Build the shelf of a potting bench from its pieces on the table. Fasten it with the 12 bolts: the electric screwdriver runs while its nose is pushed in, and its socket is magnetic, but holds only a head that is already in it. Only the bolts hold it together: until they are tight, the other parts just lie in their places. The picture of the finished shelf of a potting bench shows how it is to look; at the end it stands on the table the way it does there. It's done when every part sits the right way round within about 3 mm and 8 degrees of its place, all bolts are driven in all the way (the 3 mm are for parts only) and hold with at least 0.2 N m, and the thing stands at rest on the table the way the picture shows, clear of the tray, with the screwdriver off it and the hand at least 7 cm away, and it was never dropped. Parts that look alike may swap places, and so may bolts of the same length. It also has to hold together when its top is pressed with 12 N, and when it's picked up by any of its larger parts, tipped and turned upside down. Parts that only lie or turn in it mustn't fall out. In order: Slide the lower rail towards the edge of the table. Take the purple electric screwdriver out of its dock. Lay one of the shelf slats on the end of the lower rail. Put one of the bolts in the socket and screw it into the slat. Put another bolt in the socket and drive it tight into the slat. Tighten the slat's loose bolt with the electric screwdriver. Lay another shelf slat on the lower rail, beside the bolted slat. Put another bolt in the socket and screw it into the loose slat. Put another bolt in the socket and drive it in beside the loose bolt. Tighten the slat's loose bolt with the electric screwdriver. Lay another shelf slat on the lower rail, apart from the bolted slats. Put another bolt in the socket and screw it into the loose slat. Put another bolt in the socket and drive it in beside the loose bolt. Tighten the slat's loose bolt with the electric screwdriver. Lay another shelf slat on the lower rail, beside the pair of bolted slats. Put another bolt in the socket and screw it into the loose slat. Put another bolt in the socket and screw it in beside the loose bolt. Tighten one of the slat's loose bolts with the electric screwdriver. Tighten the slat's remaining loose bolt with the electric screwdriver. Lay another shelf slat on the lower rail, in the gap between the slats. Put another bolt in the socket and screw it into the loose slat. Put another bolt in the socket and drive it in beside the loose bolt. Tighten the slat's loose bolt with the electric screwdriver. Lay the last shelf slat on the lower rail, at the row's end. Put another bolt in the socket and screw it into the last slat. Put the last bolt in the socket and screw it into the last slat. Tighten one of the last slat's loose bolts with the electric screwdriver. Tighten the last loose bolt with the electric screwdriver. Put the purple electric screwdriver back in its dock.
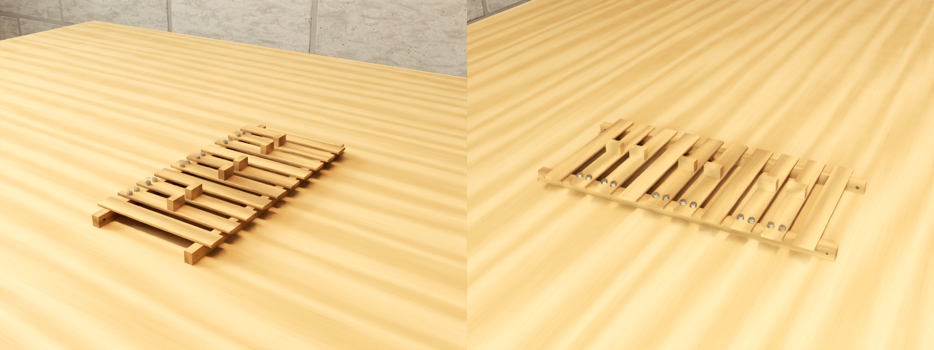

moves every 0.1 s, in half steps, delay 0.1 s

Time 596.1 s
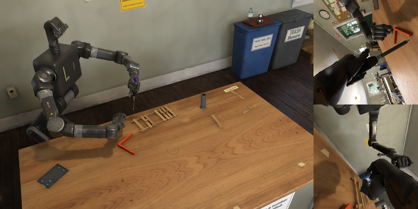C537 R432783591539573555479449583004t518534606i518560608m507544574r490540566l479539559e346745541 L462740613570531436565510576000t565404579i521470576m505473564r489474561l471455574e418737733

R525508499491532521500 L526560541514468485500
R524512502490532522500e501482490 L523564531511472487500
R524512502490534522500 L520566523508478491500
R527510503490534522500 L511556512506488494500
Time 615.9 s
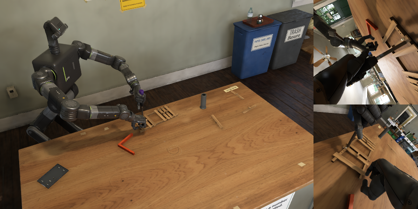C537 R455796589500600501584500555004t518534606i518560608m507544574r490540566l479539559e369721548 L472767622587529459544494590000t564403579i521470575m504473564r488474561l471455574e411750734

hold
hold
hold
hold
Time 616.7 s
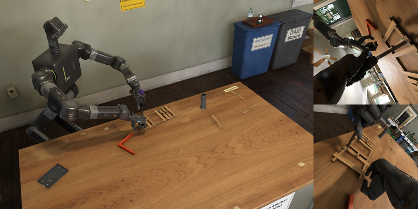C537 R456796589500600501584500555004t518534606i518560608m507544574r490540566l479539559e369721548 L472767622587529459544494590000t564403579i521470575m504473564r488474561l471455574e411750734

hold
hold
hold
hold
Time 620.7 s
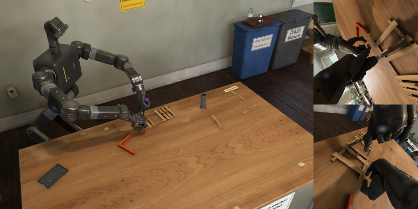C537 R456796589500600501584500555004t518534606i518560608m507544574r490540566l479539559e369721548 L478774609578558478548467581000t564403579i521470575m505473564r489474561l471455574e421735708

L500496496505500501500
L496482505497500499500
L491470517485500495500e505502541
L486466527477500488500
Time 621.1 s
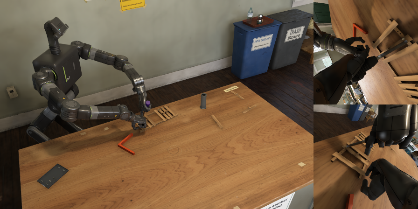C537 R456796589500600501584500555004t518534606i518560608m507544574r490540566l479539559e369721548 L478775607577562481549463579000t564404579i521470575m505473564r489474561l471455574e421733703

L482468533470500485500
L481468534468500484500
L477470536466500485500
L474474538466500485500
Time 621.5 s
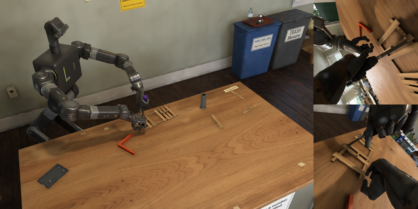C537 R456796589500600501584500555004t518534606i518560608m507544574r490540566l479539559e369721547 L476769612582550471546474585000t564404579i521470575m505473564r489474561l471455574e420737717

L471478538468500484500
L471482533470500485500
L476486526477500488500
L482490517483500491500
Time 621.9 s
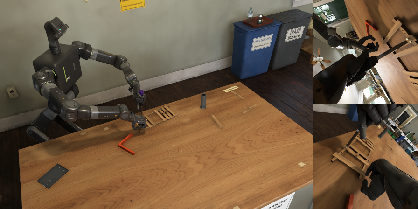C537 R456796589500600501584500555004t518534606i518560608m507544574r490540566l479539559e369721547 L471764619586534462544489589000t564404579i521470575m505473564r489474561l471455574e414747731

L491492508491500496500
L495496503
hold
hold
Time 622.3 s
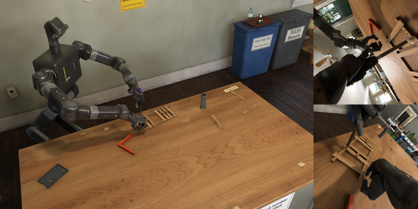C537 R456796589500600501584500555004t518534606i518560608m507544574r490540566l479539559e369721548 L469763621587527460543494590000t564404579i521470575m505473564r489474561l471455574e411752734

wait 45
L498498504
L498502504e500494504
L497506506
L499506505
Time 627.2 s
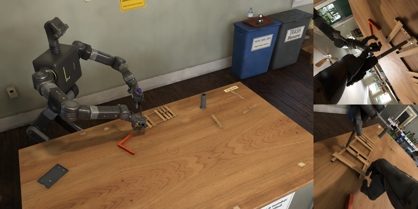C537 R456796589500600501584500555004t518534606i518560608m507544574r490540566l479539559e369721548 L469764621587527460543494590000t564404579i521470575m505473564r489474561l471455574e410752734

L499504503
L501500497
L501496497
L501496502
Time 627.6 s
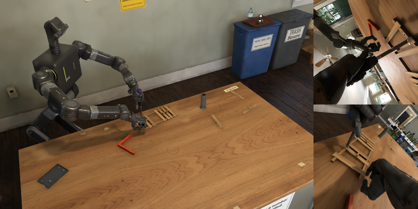C537 R456796589500600501584500555004t518534606i518560608m507544574r490540566l479539559e369721548 L469765621587527460543494590000t564404579i521470575m505473564r489474561l471455574e410752734

L500496504
L497496506
L492496507
L490498503
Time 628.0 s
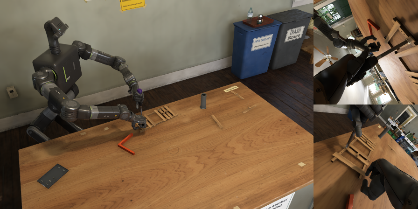C537 R456796589500600501584500555004t518534606i518560608m507544574r490540566l479539559e369721548 L469765622587527460543494590000t564404579i521470575m505473564r489474561l471455574e410751735

L492498498
L497498495
L500498496
L503498498
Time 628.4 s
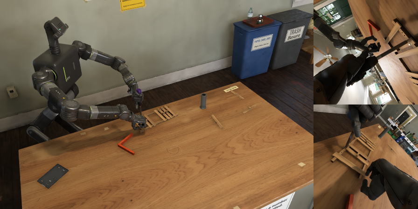C537 R456796589500600501584500555004t518534606i518560608m507544574r490540566l479539559e369721548 L469765621587527460543494590000t564404579i521470575m505473564r489474561l471455574e410752735

L503496501
L500494504
L499496505
L496496505
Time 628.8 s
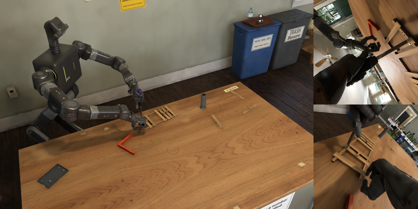C537 R456796589500600501584500555004t518534606i518560608m507544574r490540566l479539559e369721548 L469765621587527460543494590000t564404579i521470575m505473564r489474561l471455574e410752734

hold
hold
L497500499
L499506498
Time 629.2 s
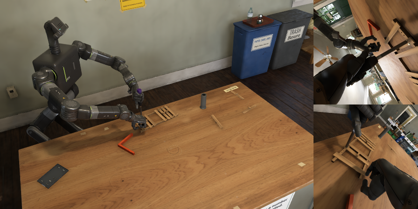C537 R456796589500600501584500555004t518534606i518560608m507544574r490540566l479539559e369721548 L469765622587527460543494590000t564404579i521470575m505473564r489474561l471455574e410752735

L501514497
L502520499
L504524500
L506526499e501502497
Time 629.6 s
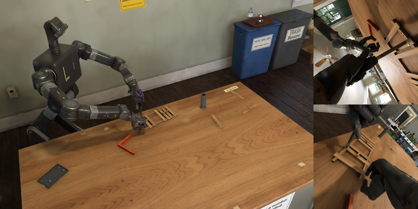C537 R456796589500600501584500555004t518534606i518560608m507544574r490540566l479539559e369721548 L469766621587528459544494590000t564403579i521470575m505473564r489474560l471455574e410752734

L507526500
L504524502
hold
hold
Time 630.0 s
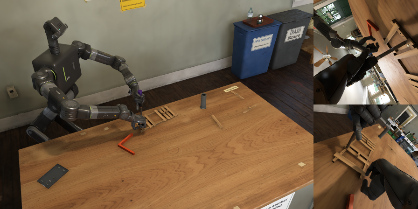C537 R455796589500600501584500555004t518534606i518560608m507544574r490540566l479539559e369721548 L470767621587529459544494590000t564403579i521470575m504473563r489474560l471455574e411750733

hold
hold
L502522503
hold
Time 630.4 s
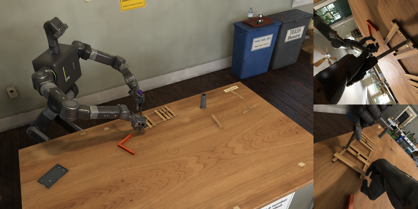C537 R456796589500600501584500555004t518534606i518560608m507544574r490540566l479539559e369721548 L470767621587529459544494590000t564403579i521470575m504473563r489474560l471455574e411750733

hold
hold
hold
hold
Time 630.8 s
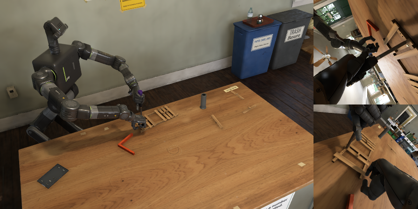C537 R456796589500600501584500555004t518534606i518560608m507544574r490540566l479539559e369721548 L470767621587529459544494590000t564403579i521470575m504473563r489474560l471455574e411750733

hold
hold
hold
hold
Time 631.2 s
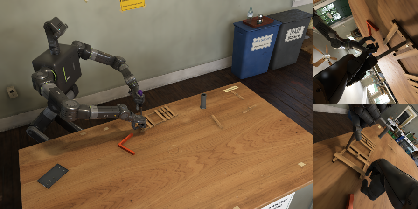C537 R456796589500600501584500555004t518534606i518560608m507544574r490540566l479539559e369721548 L470767621587529460544494590000t564403579i521470575m504473563r489474560l471455574e411750733

hold
hold
hold
hold
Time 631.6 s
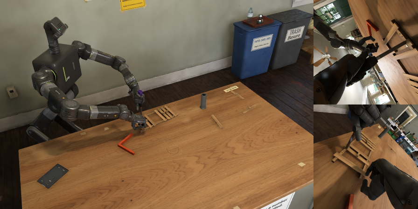C537 R456796589500600501584500555004t518534606i518560608m507544574r490540566l479539559e369721548 L470767621587529460543494590000t563403578i521471574m505473563r489475560l471455574e411751733

Li500500497r500499497
hold
hold
hold
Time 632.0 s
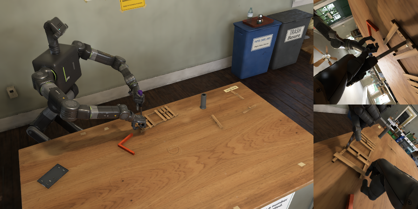C537 R456796589500600501584500555004t518534606i518560608m507544574r490540566l479539559e369721548 L470767621587529460544494590000t564403579i521470574m504473563r489474560l471455574e411751733

hold
hold
L499516503
L496510505
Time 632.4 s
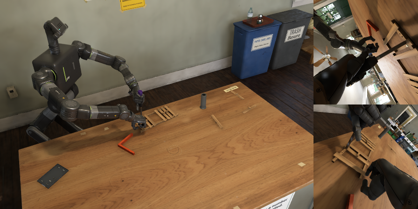C537 R456796589500600501584500555004t518534606i518560608m507544574r490540566l479539559e369721548 L470767621587529459544494590000t564403579i521470574m504473563r489474560l471455574e411750733

L494504506
L492496507
L492494507
L494496506
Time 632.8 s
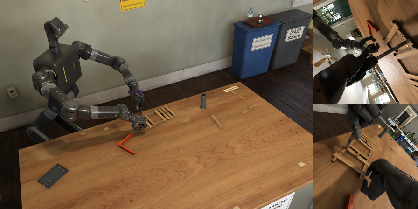C537 R456796589500600501584500555004t518534606i518560608m507544574r490540566l479539559e369721548 L469766621587528460544494590000t564403579i521470575m505473563r489474560l471455574e411751734

L496498505
hold
L497498502
hold
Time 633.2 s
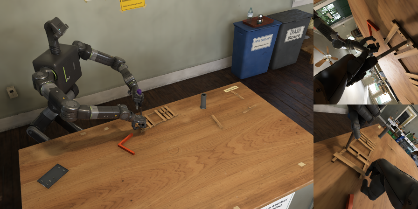C537 R456796589500600501584500555004t518534606i518560608m507544574r490540566l479539559e369721548 L469766621587527460543494590000t564403579i521470575m505473564r489474560l471455574e410752734

hold
hold
hold
hold
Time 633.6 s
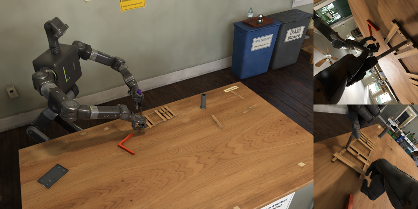C537 R456796589500600501584500555004t518534606i518560608m507544574r490540566l479539559e369721548 L469766621587527460543494590000t564403579i521470575m505473564r489474560l471455574e410753734

hold
hold
hold
hold
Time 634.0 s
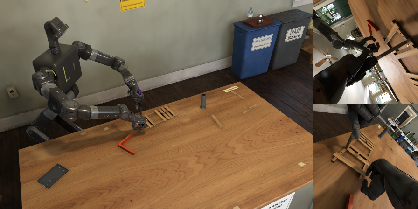C537 R456796589500600501584500555004t518534606i518560608m507544574r490540566l479539559e369721548 L469766621587527460543494590000t564403579i521470575m505473564r489474560l471455574e410753734

L500500500501500502500
L506500499501500506500
L514504496504500514500
L527508494506500522500
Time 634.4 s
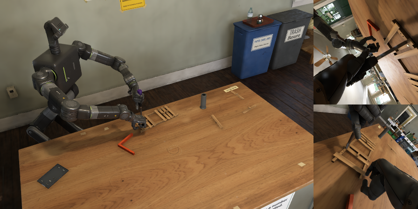C537 R456796589500600501584500555004t518534606i518560608m507544574r490540566l479539559e369721548 L470766621587529460543495590000t564403579i521470575m505473564r489474560l471455574e410752734

L533512493508502530500e542428480
L538516494509502532500
L539520496508500534500e536430467
L536524495508498534500
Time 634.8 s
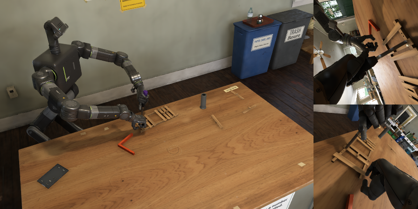C537 R456796589500600501584500555004t518534606i518560608m507544574r490540566l479539559e369721548 L476770620579548461545499589000t564403579i521470575m505473563r489475560l471455574e417740730

L535524493510500533500
L530524492509502532500
L525520495507502528500
L518516499505500520500
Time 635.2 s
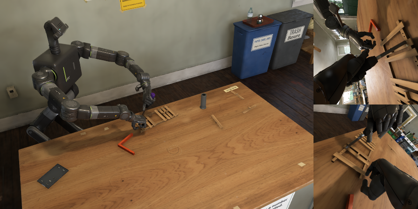C537 R456796589500600501584500555004t518534606i518560608m507544574r490540566l479539559e369721548 L483775618566566465544504590000t564403579i521470575m505473564r489475560l471455574e421734721

L509506499504502511500
L503492501
L501476502
L501460502499500498500
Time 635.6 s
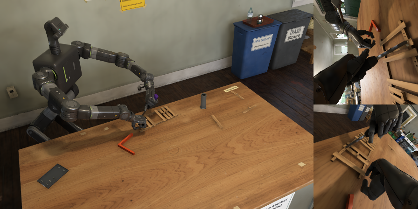C537 R456796589500600501584500555004t518534606i518560608m507544574r490540566l479539559e369721548 L485777618560572466544505590000t564404579i521470575m505473564r489475560l471455574e421734715

L498456501
L497462499
L497472502
hold
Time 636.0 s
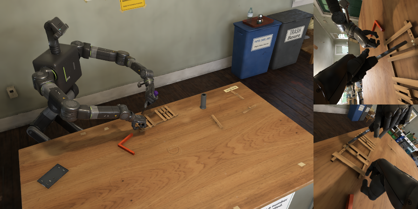C537 R456796589500600501584500555004t518534606i518560608m507544574r490540566l479539559e369721548 L485770618561572466544505590000t564404579i521470575m505473564r489475560l471455574e422731717

L497492502
hold
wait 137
R498490501
R497478502
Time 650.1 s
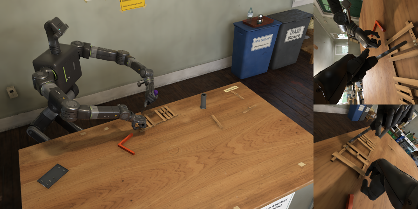C537 R456796589500600501584500555004t518534606i518560608m507544574r490540566l479539559e369721548 L485769618561572466544505590000t564404579i521470575m505473564r489475560l471455574e422730717

R497456502
R497434502
R497418502
R498416501
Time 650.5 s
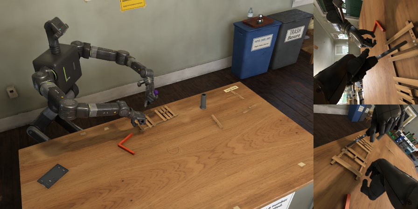C537 R456787589500600501584500554004t518534606i518560608m507544574r490540566l479539559e368718546 L485769618561572466544505590000t564404579i521470575m505473564r489475560l471455574e422730717

R498428501
R497446499e499472498
R498466501
hold
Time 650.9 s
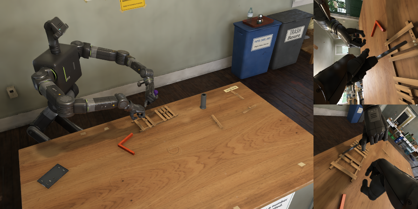C537 R455774589500600501584500555004t518534606i518560608m507544574r490540566l479539559e366711544 L485769618561572466544505590000t564404579i521470575m505473564r489475560l471455574e422730717

hold
R498498501
hold
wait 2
B501501500
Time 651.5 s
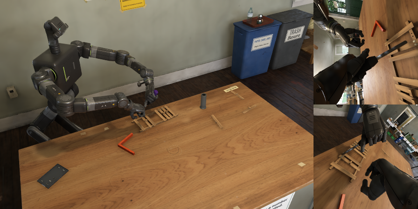C537 R456774589500600501584500555004t518534606i518560608m507544574r490540566l479539559e366710544 L485769618561572466544505590000t564404579i521470575m505473564r489475560l471455574e422730717

B504504500
B507508500
B511513500
B516517500
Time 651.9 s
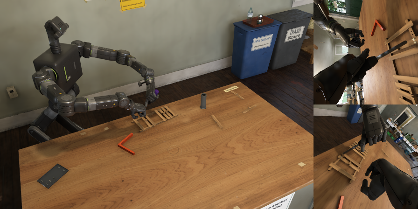C537 R458774590500600501584500555004t518534606i518560608m507544574r490540566l479539559e368710545 L488769619561571466544505590000t564404579i521470575m505473564r489475560l471455574e424730718

B520521499
B524525499
B527529499
B530533500
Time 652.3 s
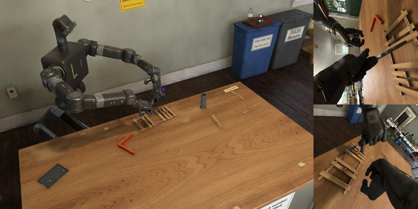C537 R469774597500600501584500555004t518534606i518560608m507544574r490540566l479539559e378710551 L499769626561572466544505590000t564404579i521470575m505473564r489475560l471455574e434730723

B533537499
B537541499
B540543499
B542545500
